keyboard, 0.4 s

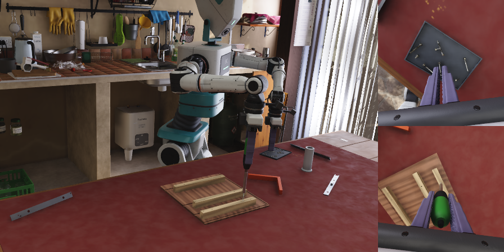R 232 508 1312, -2 100 -1, -2 -1 -100, 30. L 445 676 1903, 0 100 0, -3 0 -100, 6. Base. Camera 702, 2 29 96, 100 -5 0

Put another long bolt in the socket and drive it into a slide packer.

R> a1 f3 w1 x30 L> z2
